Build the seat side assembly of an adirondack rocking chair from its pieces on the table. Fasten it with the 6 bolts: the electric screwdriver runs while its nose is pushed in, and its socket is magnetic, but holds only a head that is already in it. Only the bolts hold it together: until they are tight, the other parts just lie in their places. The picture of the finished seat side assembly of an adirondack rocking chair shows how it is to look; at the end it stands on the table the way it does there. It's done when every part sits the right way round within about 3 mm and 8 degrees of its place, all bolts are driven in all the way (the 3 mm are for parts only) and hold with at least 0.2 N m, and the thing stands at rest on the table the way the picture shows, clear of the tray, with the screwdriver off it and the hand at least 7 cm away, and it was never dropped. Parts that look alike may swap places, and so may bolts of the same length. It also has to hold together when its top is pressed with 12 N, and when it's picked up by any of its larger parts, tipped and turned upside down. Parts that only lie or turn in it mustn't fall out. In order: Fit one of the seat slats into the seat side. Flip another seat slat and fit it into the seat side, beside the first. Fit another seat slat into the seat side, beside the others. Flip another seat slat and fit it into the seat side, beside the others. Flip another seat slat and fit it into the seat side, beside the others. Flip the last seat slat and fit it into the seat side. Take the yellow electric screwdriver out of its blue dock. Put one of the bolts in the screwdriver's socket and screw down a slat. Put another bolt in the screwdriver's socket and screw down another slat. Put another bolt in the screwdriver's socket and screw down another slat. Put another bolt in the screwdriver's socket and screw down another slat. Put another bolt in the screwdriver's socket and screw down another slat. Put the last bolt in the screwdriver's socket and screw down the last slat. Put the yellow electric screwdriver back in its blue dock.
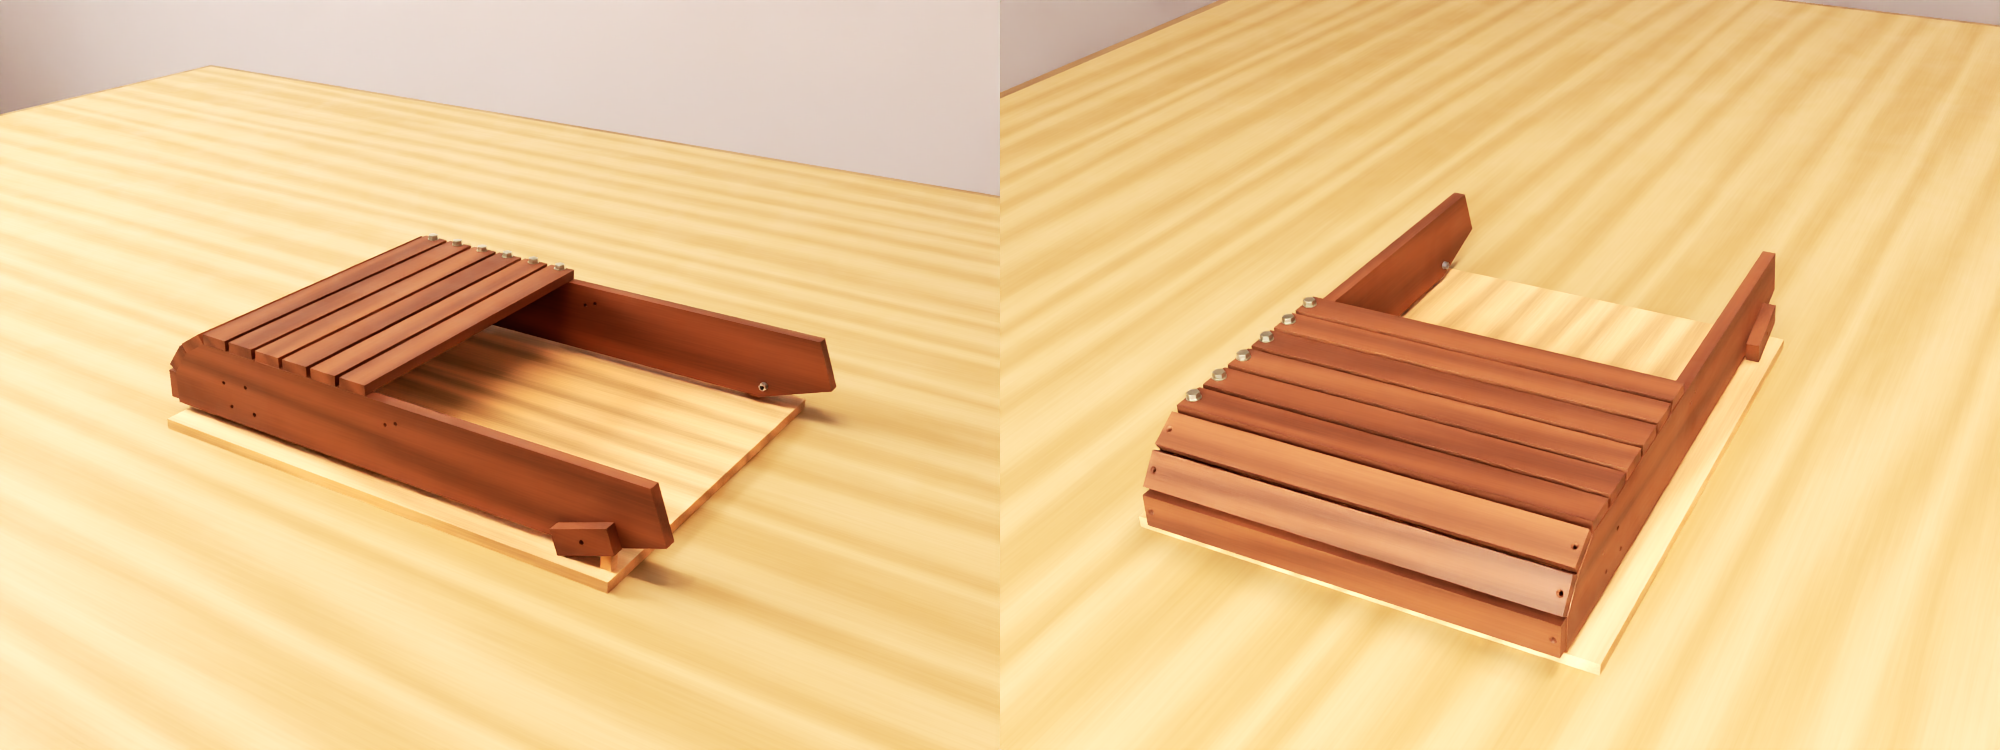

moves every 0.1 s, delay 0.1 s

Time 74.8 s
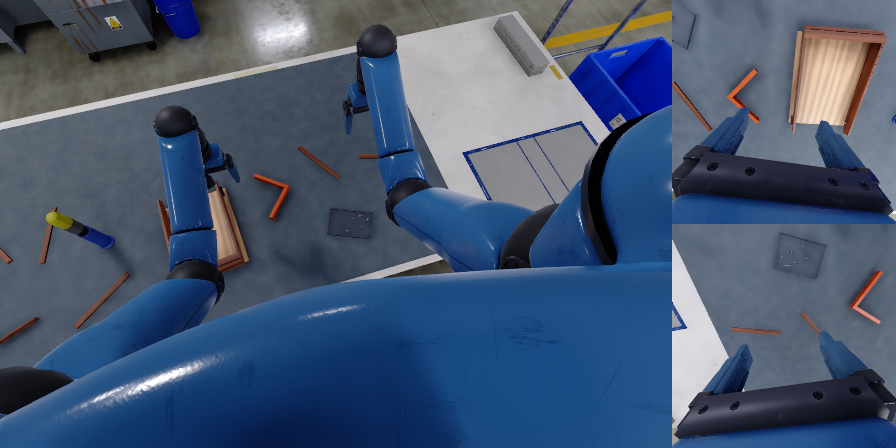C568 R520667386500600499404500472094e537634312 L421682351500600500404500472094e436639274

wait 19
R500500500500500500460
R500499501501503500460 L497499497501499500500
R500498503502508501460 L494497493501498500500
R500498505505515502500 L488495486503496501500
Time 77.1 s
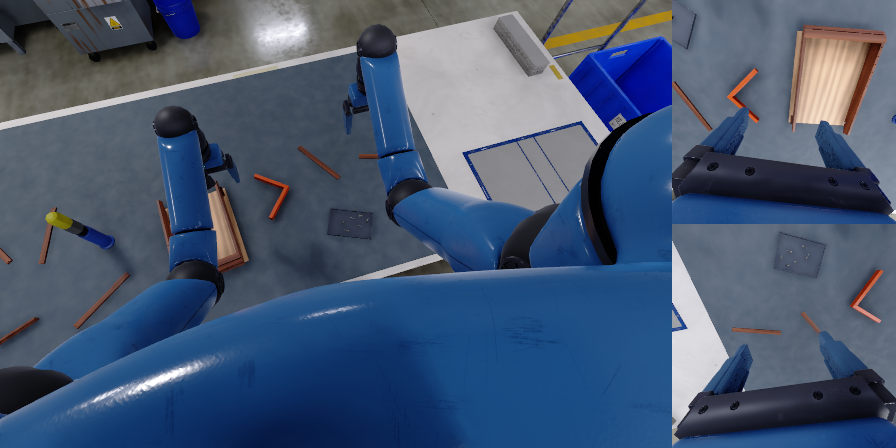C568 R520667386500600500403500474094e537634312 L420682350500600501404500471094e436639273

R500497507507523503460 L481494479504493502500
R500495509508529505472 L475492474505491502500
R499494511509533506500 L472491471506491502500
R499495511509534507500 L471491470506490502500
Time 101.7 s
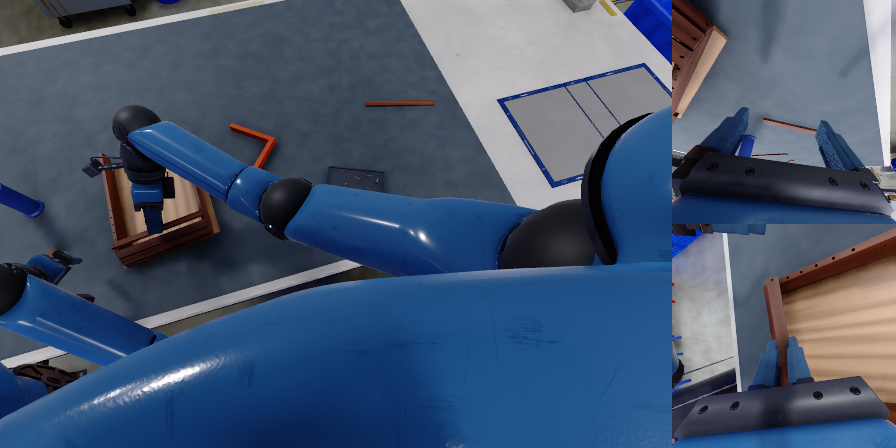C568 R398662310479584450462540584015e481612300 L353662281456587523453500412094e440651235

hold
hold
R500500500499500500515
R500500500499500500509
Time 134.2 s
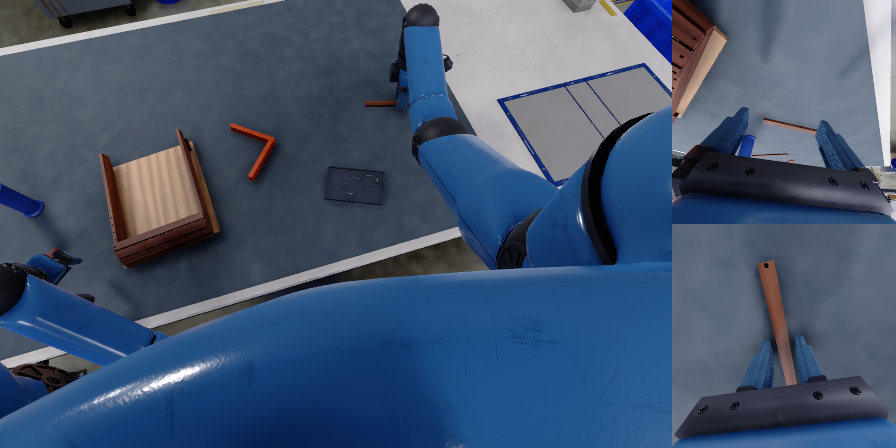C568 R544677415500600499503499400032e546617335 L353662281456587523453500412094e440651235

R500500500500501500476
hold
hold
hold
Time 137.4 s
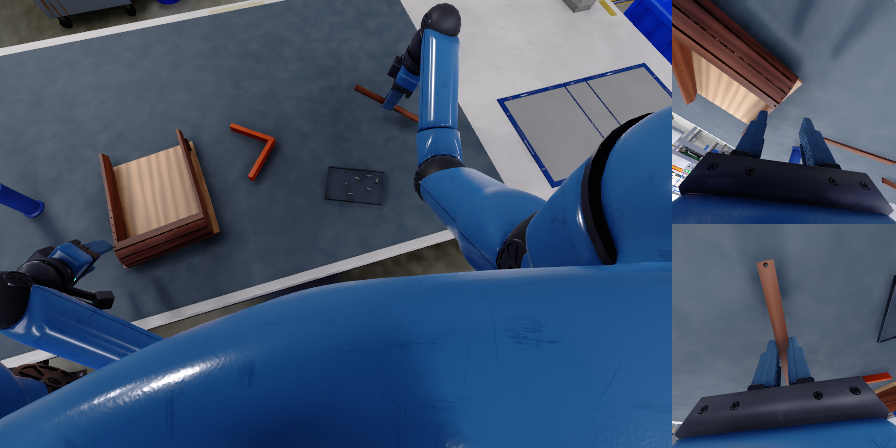C568 R531663400466594503467491406015e549631321 L378655294482583552434529431046e445652232

R468478465487521527500 L544491520510513487500
R469478465485519528500 L544491520509513487500
R469479464483517527500 L544491520509512486500
R470479464481515527500 L544492519509512486500
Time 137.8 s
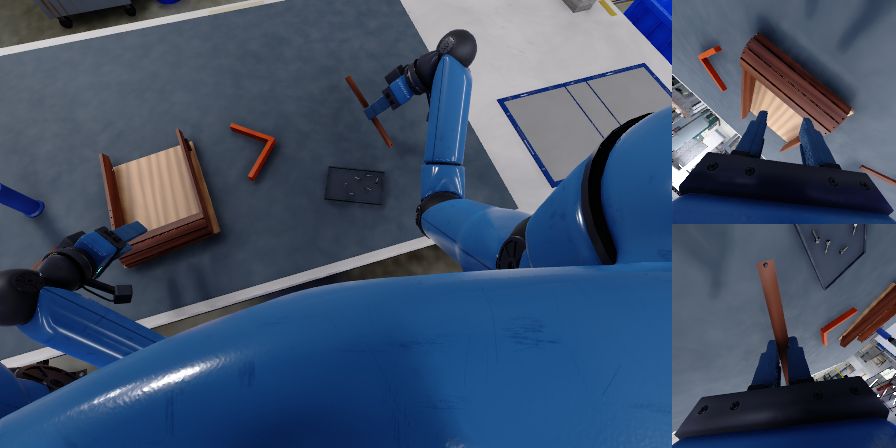C568 R520651384433574505448458426015e553638308 L400649305509575565429551451046e450649231

R471478463480513527500 L544492518508512486500
R471479463478511527500 L543491518508512485500
R471480463476508527500 L543491518507511484500
R472481463475505526500 L544491518506511484500
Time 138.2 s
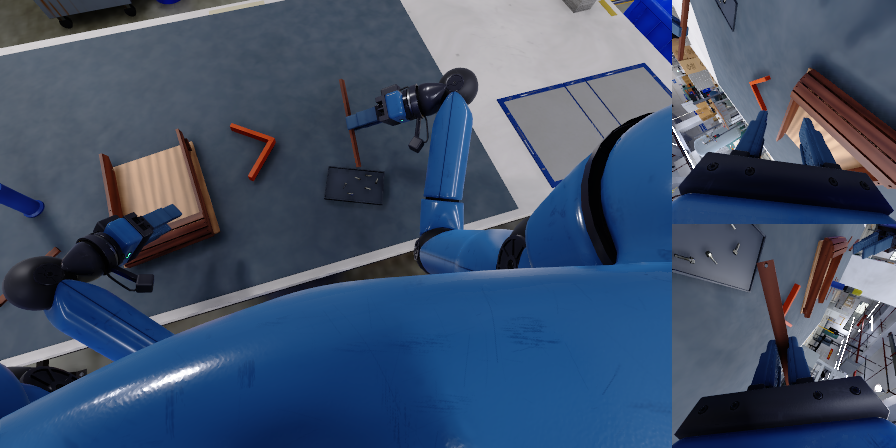C568 R507642368411545504459421455015e552645292 L419645313536562570435570471046e451649229

R473483465476503524500 L544491517506511484500
R475486469478501522500 L542491517505511483500
R478490476483499517500 L541492516504511483500
R481494484488499511500 L541492516504511483500
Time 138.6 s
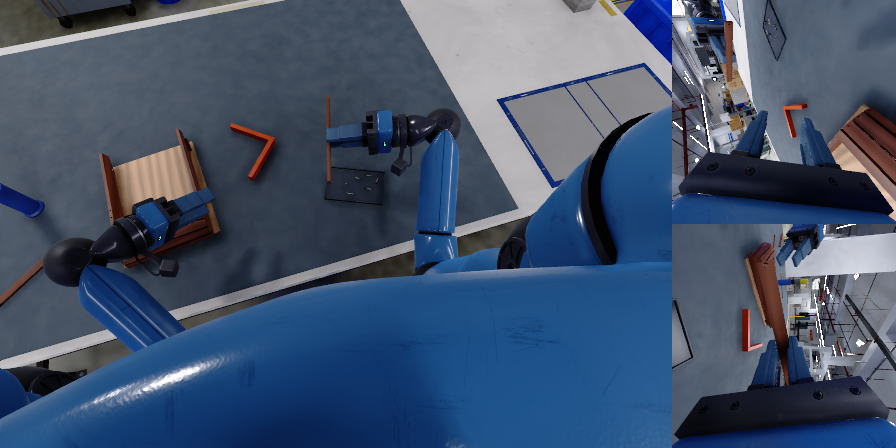C568 R492637352401511498489401489015e548651276 L435643320560545567451586486046e449651227

R486498492494499506500 L542491517503510483500
R491500497498500502500 L542491517502510483500
R496500499 L541493516501510482500
R499500500 L540494515501510482500
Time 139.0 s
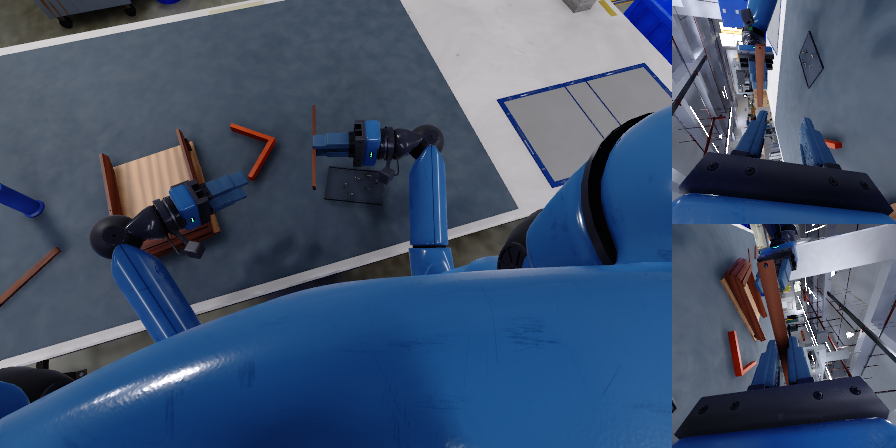C568 R489633348400500497500400501015e549649271 L457637328579524557473596497046e448649230

L538495513501508485500
L536497511500506488500
L530499508500505491500
L524500505500503495500
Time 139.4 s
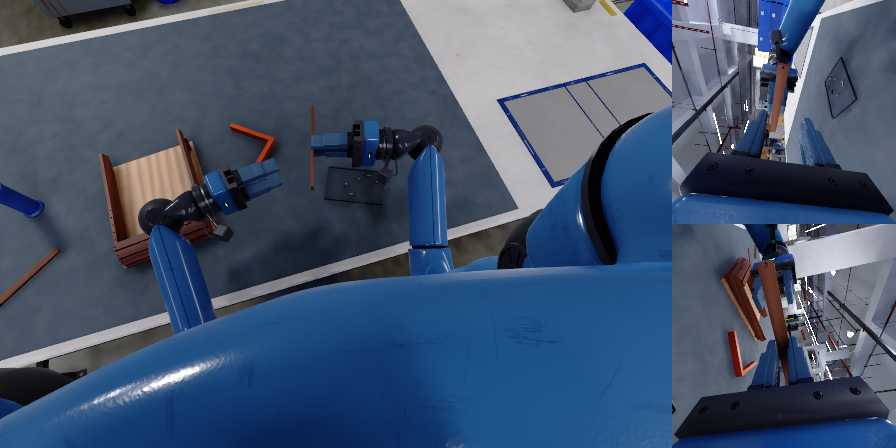C568 R485636347400500496500400501015e547651271 L471638333588504547495600500046e444652232

L517500502
L511500500
L506500500
hold
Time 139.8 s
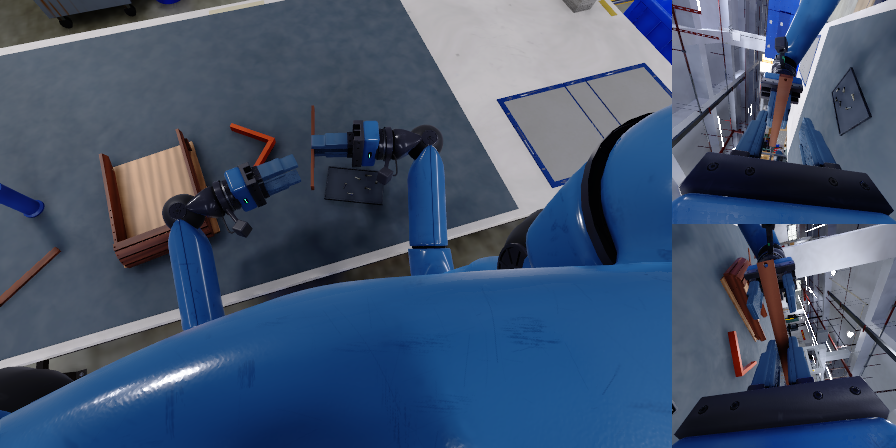C568 R485636347400500496500400501015e547651271 L479638335590500544500600500046e444652232

hold
hold
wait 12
B500502500
B500508500
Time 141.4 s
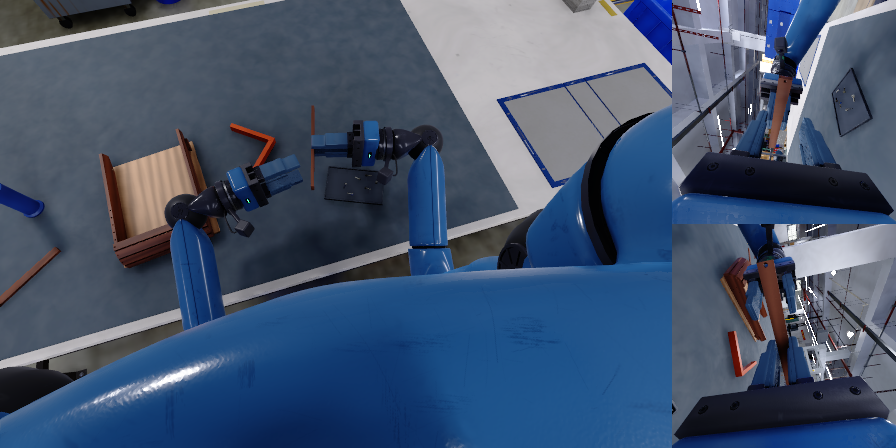C568 R485636347400500496500400501015e547651271 L479638335590500544500600500046e444652233

B500515500
B500522500
B500528500
B500534500
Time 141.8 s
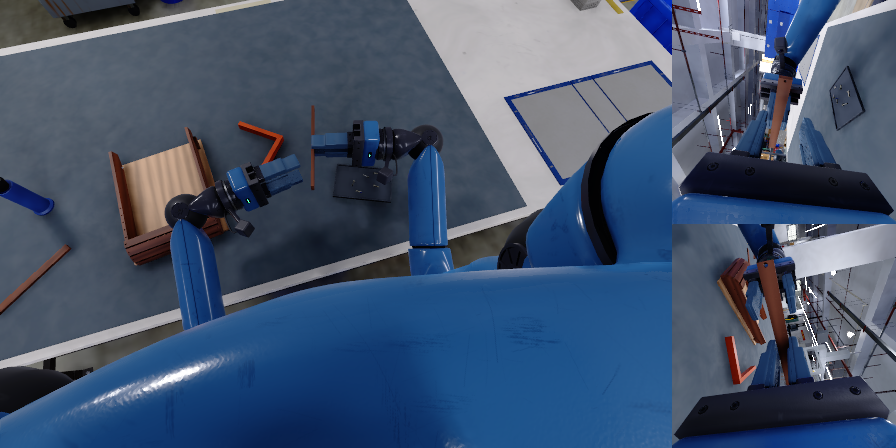C568 R484633352400500498500400501015e546649275 L478635339590501543499600500046e443649238

B500539500
B500545500
B501549500
B501554500
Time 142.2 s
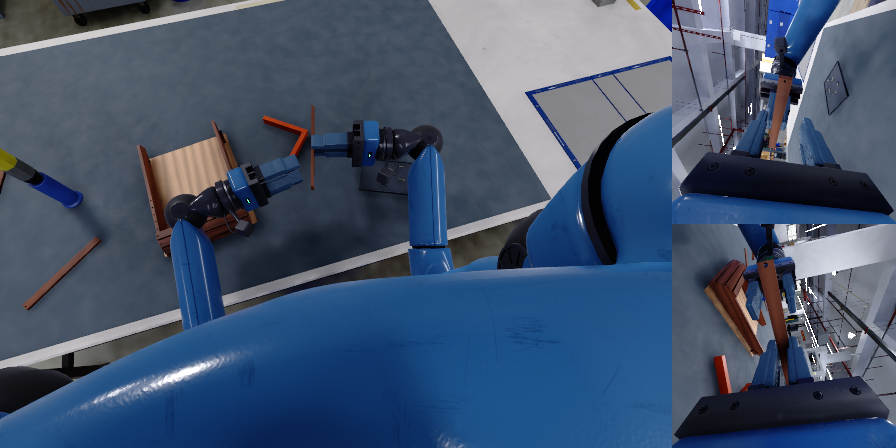C568 R485635344400500497500400501015e549651268 L479637332590501544499600500046e446651230

B500557501
B500560501
B500561500
B500563500
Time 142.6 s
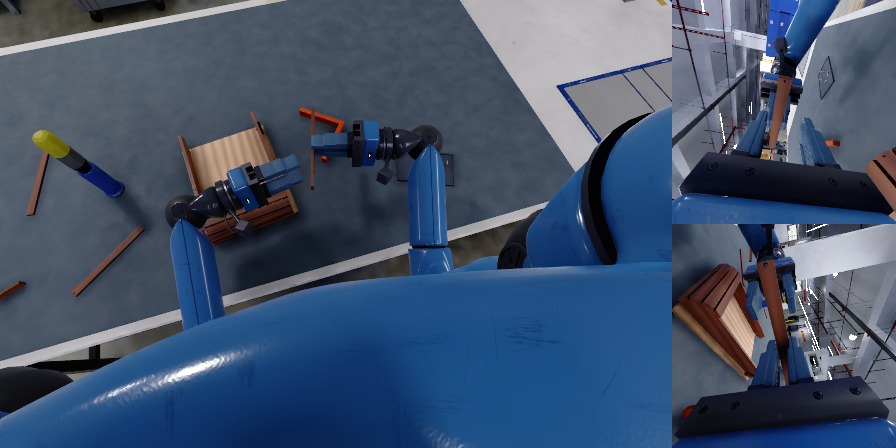C568 R489635349400500498500400501015e549651271 L483637337590500543500600500046e446651235

B500564500
B501564500
B500563500
B500562500
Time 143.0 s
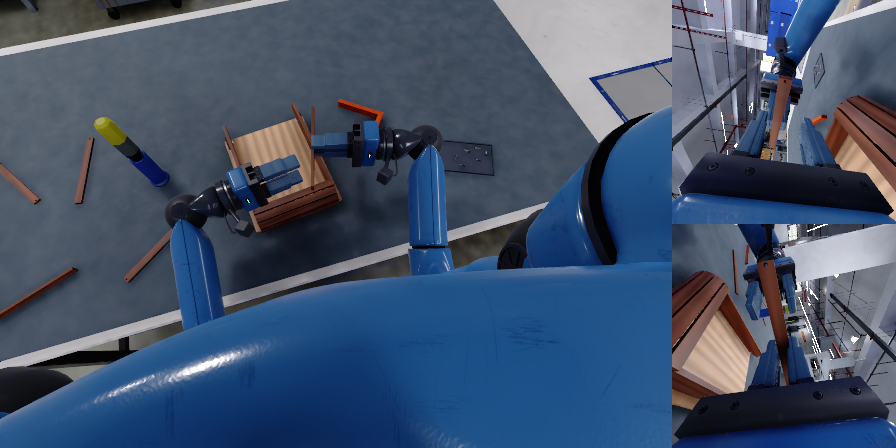C568 R484636345400500498500400501015e548652268 L478638332590500543500600500046e445652232

B500560500
B501558501
B500554501
B500550500
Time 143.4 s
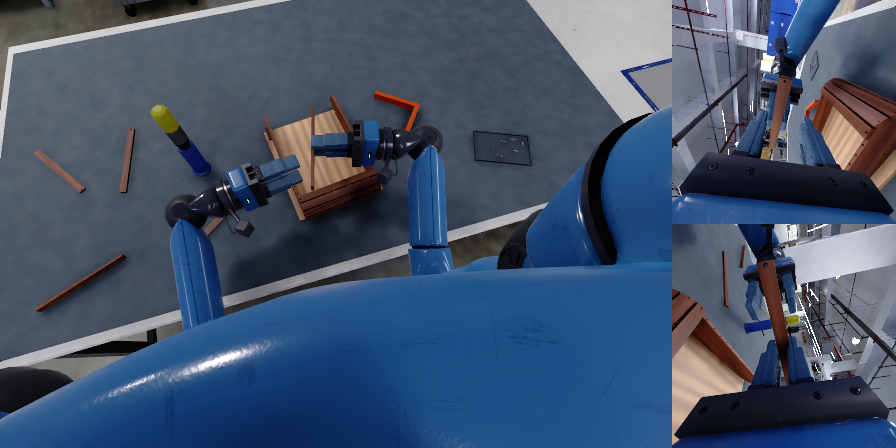C568 R487634345400500498500400501015e551650269 L481636333590500543500600500046e447650232

B500545500
B501540500
B500534500
B500529500
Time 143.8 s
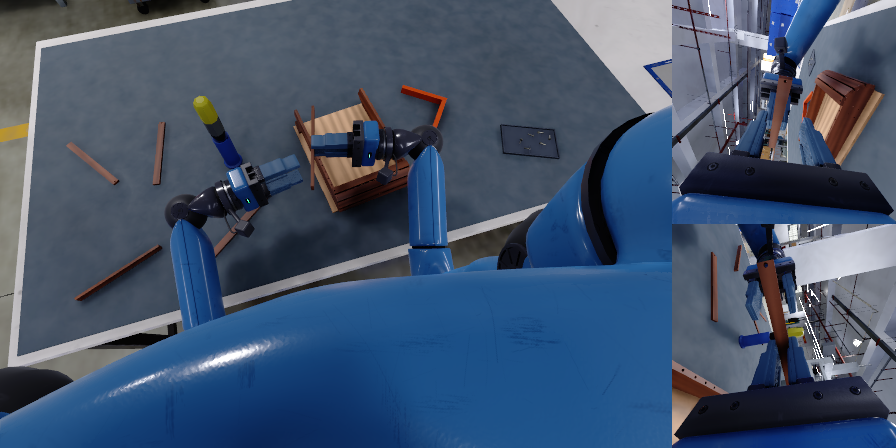C569 R488638346400500498500400500015e551654270 L482640334590500543500600500046e447654233

B500523500
B500516500
B500509500
hold
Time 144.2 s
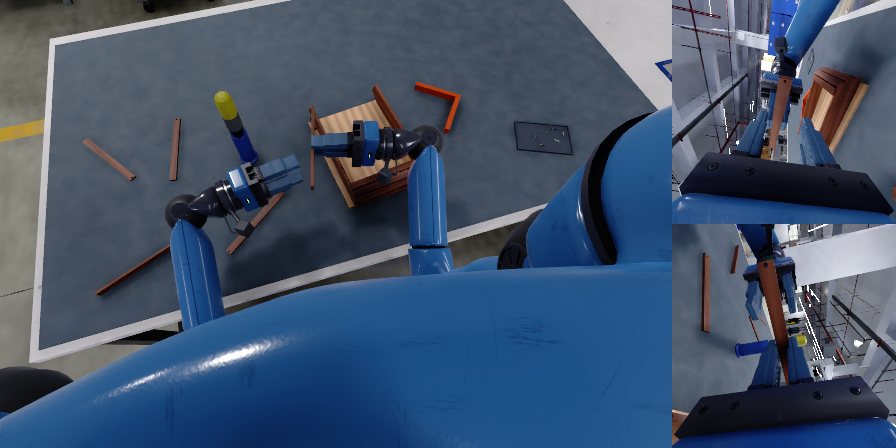C568 R486635348400500497499400501015e548651271 L480637336590500543500600500046e444651234

hold
hold
hold
hold
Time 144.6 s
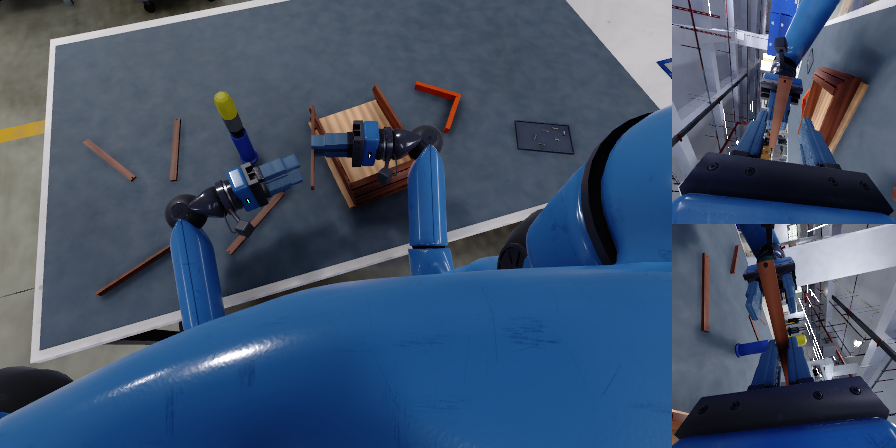C568 R490638348400500497500400501015e551654272 L484640336590501544500600500046e448654234

hold
hold
hold
hold
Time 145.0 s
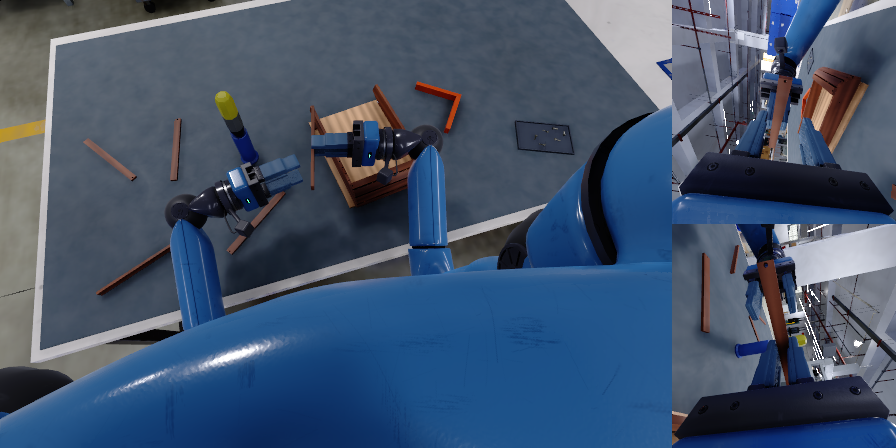C568 R486635348400500497500400501015e547651271 L480637336590500543500600500046e444651234

hold
hold
hold
hold
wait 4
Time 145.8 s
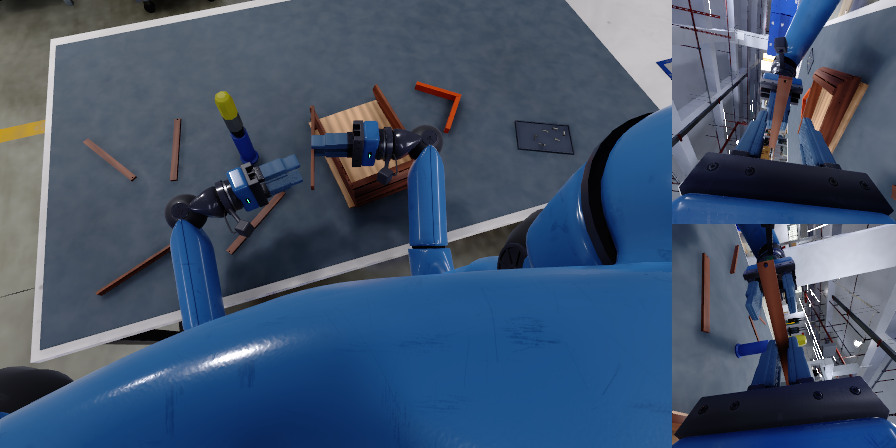C567 R487638352400500497500400501015e549654276 L481640340590500544500600500046e446654238

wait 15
L501499500500500500486
L503498500
L506497500
L509495500
L511495501
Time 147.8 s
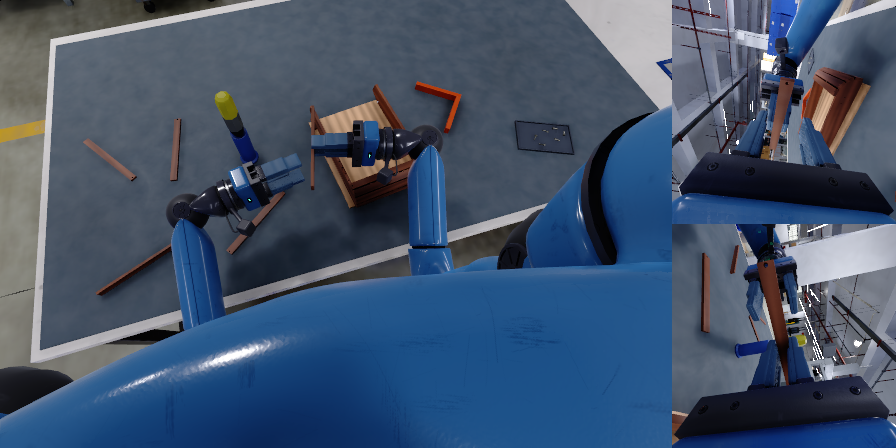C567 R487638352400500497500400501015e549654276 L483639340590500544500600500046e446654238

L510497501500501500500
L508498500
L505499499
L503500499
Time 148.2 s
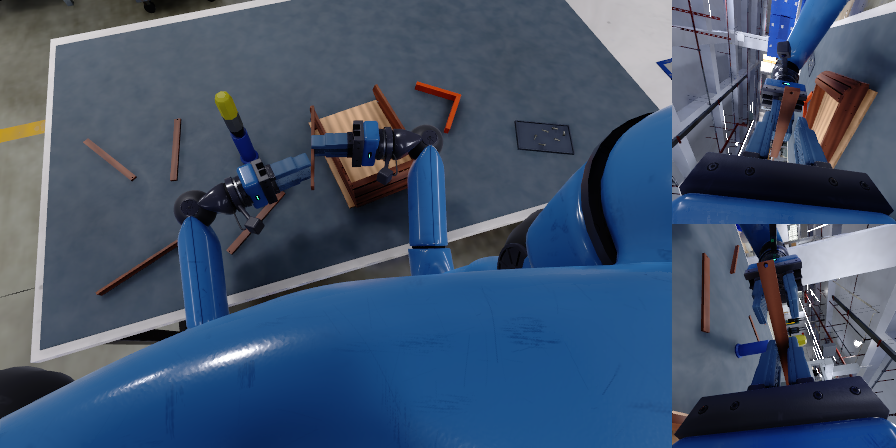C568 R486635348400500497500400501015e547651271 L486635337590501543500600500032e444651234

hold
hold
L500499500500500500476
hold
L500500500
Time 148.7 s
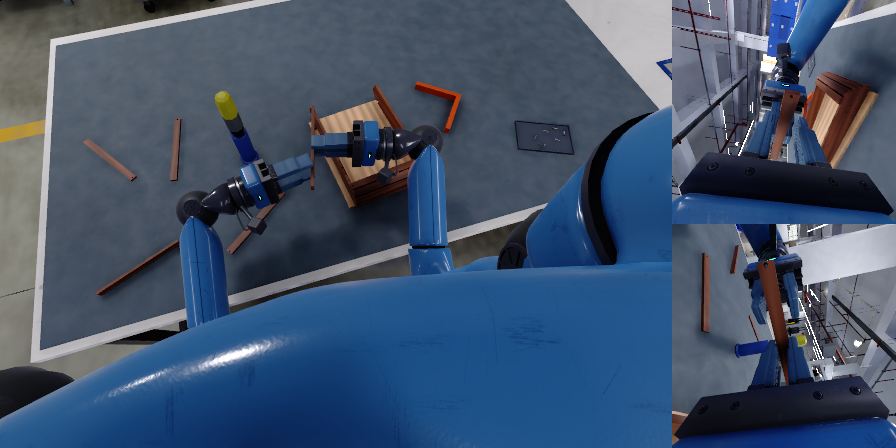C568 R486635348400500497500400501015e547651271 L486635336590500543500600500032e444651234

hold
hold
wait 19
R500500500500500500515
hold
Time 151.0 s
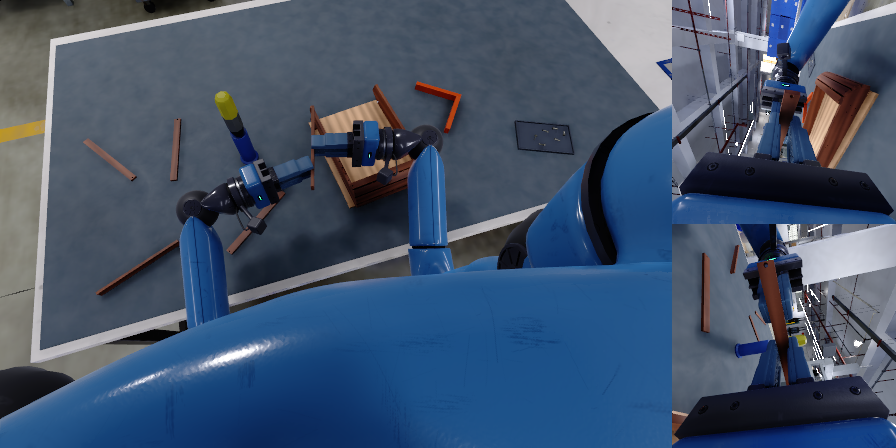C567 R487638352400500497500400501015e549654276 L488638340590501543500600500015e446654238

hold
hold
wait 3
R501499500
R504499500 L499500500
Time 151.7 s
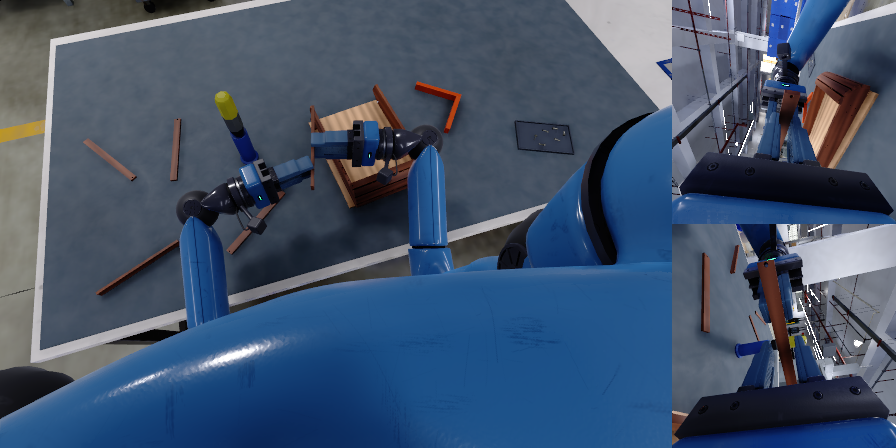C567 R487638352400500497500400501030e549654276 L488638340590500543500600500015e446654238

R510500500 L497500500500500501500
R517500501501500499500 L498501501502502503500
R526501503502501496500 L502505503504505508500
R533502509503504491500 L507509505506508513500
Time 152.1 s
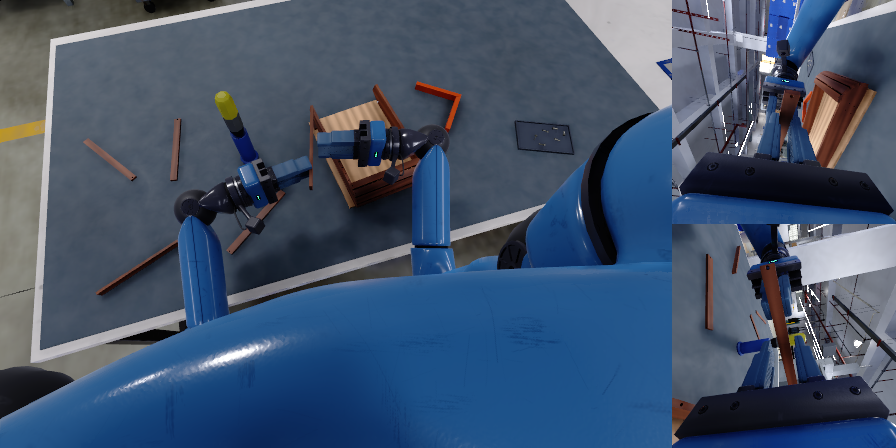C567 R492638353400501497499400500030e549654276 L487638341591502542498600501015e446654239

R538505515506507483500 L516511507509512518500
R543508521509509476500 L523514508512516523500
R546509527511511471500 L525516509513518524500
R548509530512513467500 L525517510513519524500
